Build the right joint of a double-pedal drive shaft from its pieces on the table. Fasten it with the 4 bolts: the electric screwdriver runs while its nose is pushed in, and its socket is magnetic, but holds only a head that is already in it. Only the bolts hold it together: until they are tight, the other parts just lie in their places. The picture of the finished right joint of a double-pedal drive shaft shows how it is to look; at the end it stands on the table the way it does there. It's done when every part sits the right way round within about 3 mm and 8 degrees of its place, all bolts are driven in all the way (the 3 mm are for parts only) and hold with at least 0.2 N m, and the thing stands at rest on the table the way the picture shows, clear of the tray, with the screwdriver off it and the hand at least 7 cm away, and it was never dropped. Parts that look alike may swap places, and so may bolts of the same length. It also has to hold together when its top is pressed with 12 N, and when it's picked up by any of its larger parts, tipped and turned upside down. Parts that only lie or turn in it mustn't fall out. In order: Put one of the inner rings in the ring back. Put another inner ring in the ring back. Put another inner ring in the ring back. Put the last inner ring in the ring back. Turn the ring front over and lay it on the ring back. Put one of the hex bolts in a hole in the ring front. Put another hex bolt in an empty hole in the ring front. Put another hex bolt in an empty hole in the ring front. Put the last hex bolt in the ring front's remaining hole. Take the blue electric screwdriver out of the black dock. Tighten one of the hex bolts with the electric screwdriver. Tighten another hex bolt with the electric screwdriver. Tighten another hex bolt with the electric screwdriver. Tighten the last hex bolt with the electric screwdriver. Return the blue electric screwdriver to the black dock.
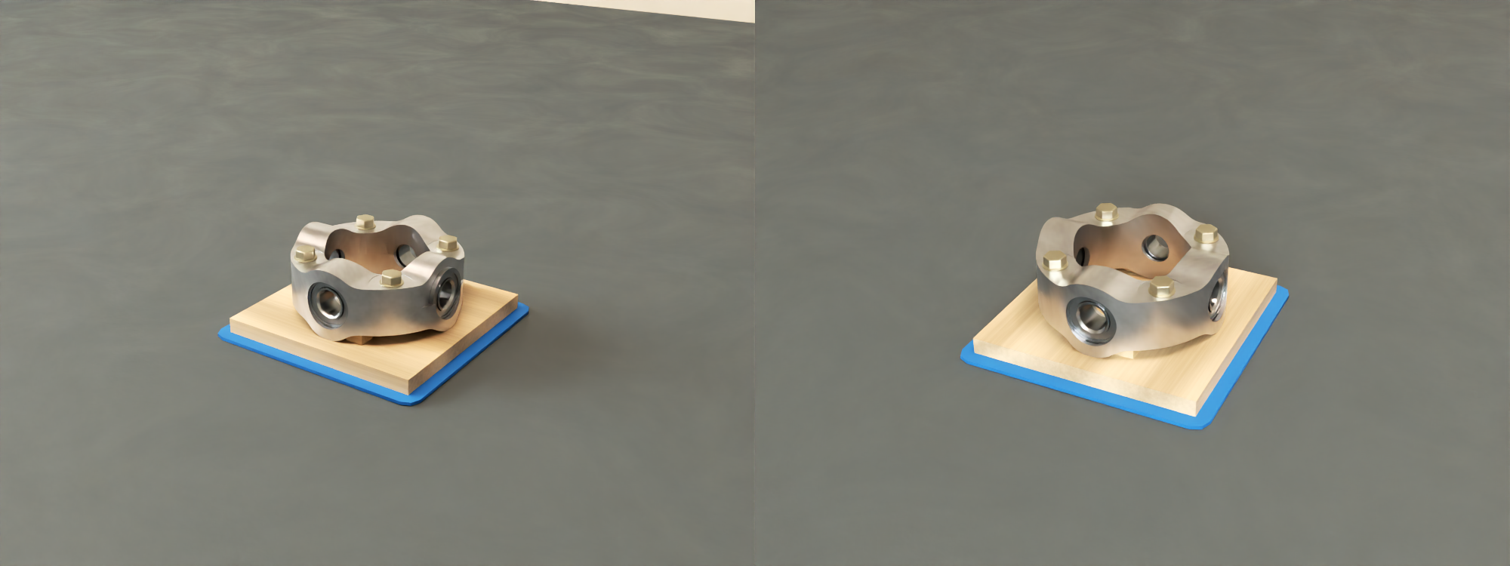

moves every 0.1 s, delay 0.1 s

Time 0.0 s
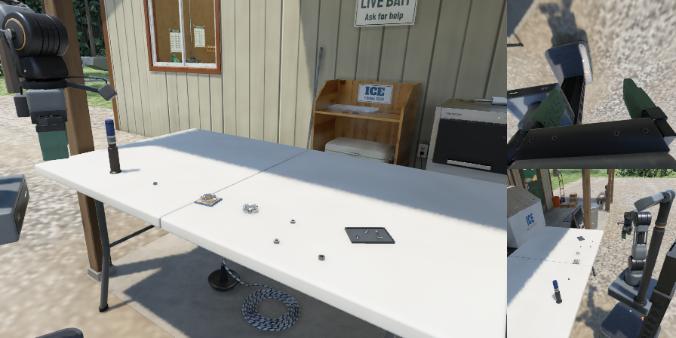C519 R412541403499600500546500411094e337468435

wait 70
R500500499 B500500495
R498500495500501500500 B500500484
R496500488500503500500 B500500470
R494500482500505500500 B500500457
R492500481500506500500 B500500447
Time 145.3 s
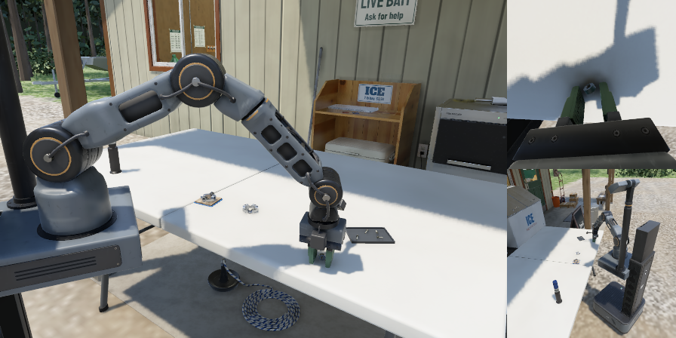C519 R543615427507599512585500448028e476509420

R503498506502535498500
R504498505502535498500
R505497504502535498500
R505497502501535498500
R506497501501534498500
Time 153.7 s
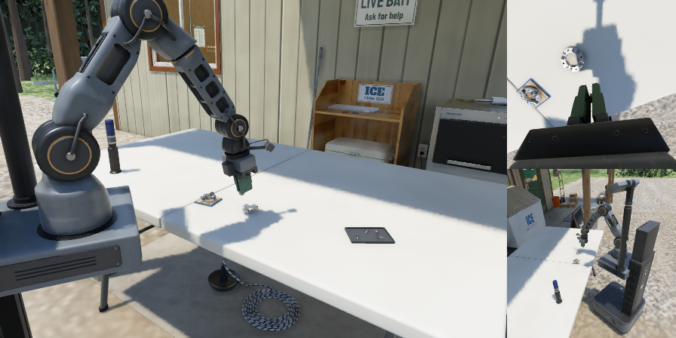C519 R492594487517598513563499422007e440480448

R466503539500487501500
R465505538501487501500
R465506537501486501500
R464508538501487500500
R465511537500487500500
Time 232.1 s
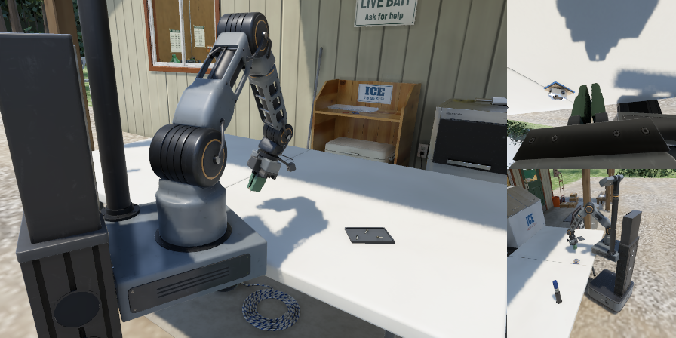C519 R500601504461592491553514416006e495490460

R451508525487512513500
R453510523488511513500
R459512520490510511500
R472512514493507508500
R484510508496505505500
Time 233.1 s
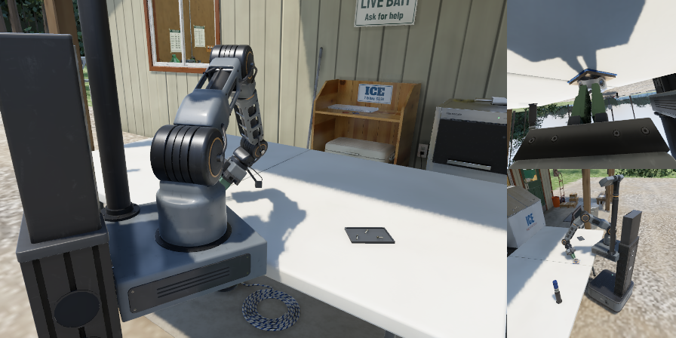C519 R471608517437575480530500405006e488505475

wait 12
R501501501
R503502502
R503502502
R502502501
R500502500
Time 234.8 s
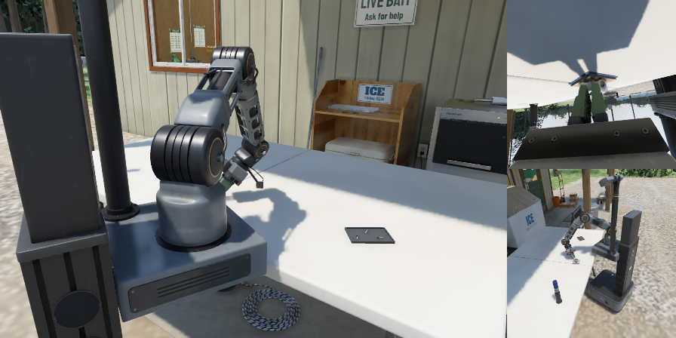C519 R472609518437575480530500405006e489506475

R500502499
R500502499
R501502500
R501502500
R500502500
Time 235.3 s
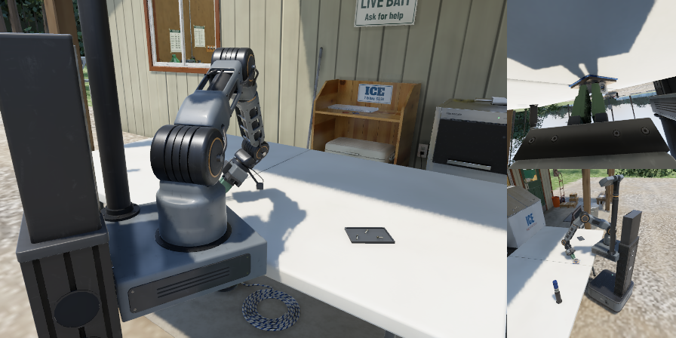C519 R472610518437575480530500405006e489507476

hold
R500502500
R500502500
R500502500
R500502500
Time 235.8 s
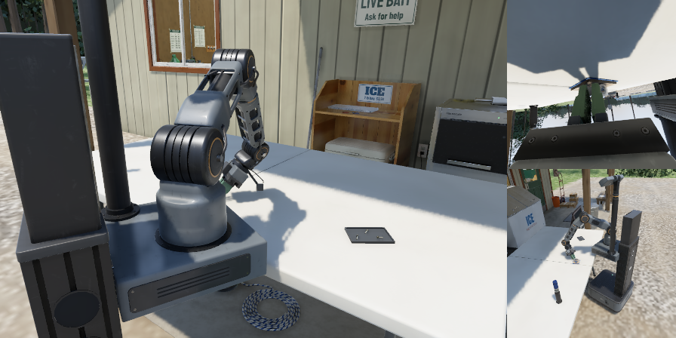C519 R472611518437575480530500405006e489508476

hold
R500501500
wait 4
R500500500500500500514
R500500500500500500506
hold
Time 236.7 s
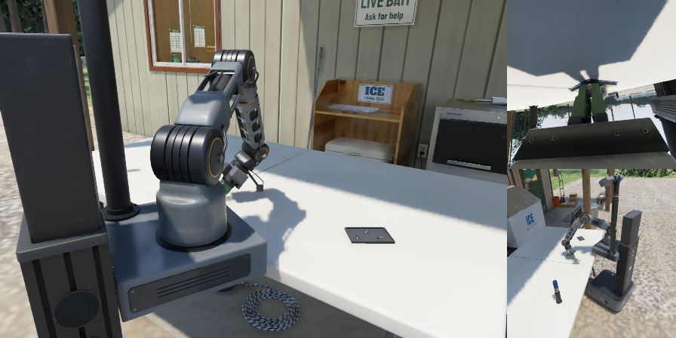C519 R472612518437575480530500405006e489508476

hold
hold
hold
hold
hold
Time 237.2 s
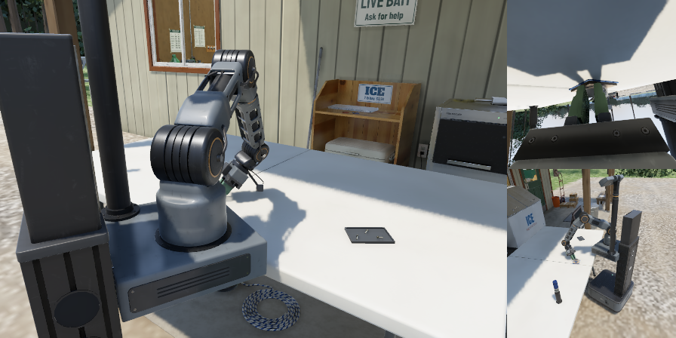C519 R472612518437575480530500405012e489508476

hold
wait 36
R500499500
R501498500
R502495500
R506489498499502500500
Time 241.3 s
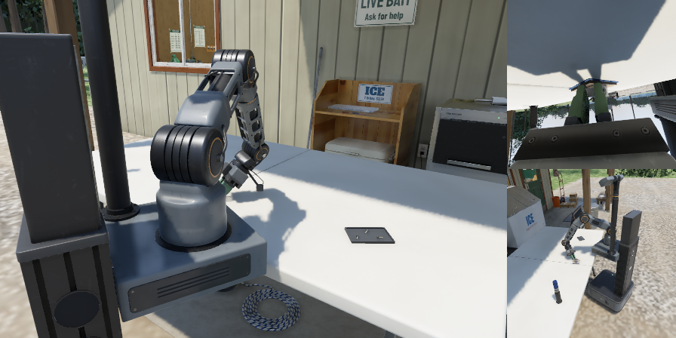C519 R473611518437575480530500405012e490508476

R513485493497506498500
R526483484494513494500
R535485477491520492500
R541488472490523490500
R540491470489524490500
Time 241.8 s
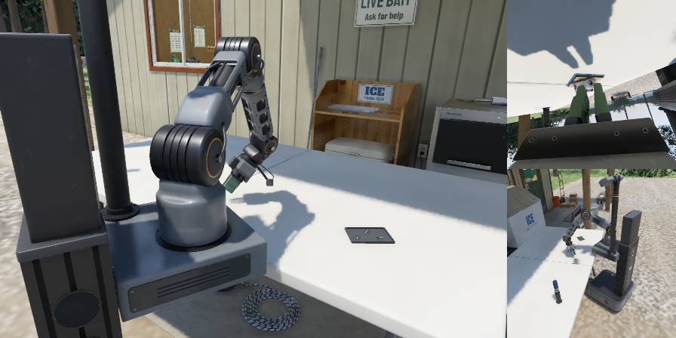C519 R482604512440578485513491401012e494499469

R539493469488524490500
R539494469488524489500
R540496469488524489500
R540497469489524489500
R542499468488525489500
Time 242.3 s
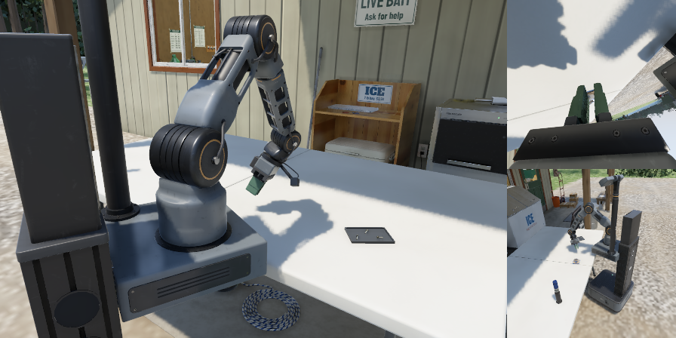C519 R503601496450587493467473409012e501490457

R542499468488525489500
R542500468488525489500
R542500469488525489500
R542501469488525489500
R542501469488525489500
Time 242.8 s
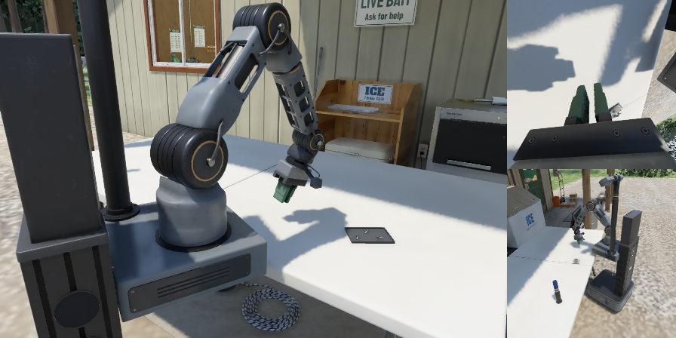C519 R526600478466594493423468444012e508486445

R541501468488525489500
R542501468488525488500
R542502468488524488500
R542503468488524489500
R542505469488525489500
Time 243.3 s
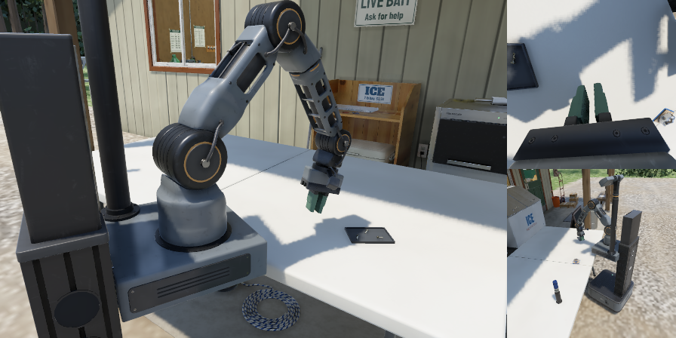C519 R548601461480597485403478490012e515487438

R542507469488525489500
R540509471489523490500
R534511475491519491500
R523511483493513493500
R512509491496507496500
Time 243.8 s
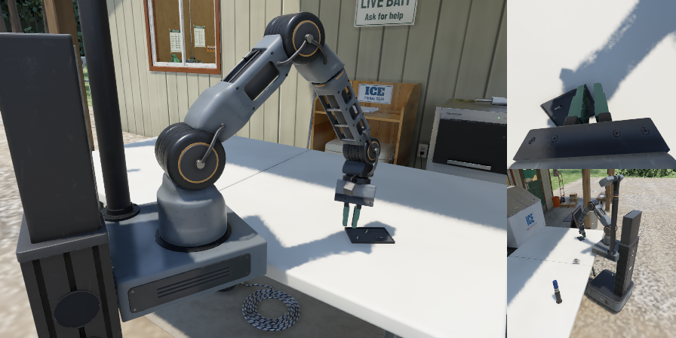C519 R566604448488596474404495529012e523492436

R506506497498503498500
R502504498
hold
hold
hold
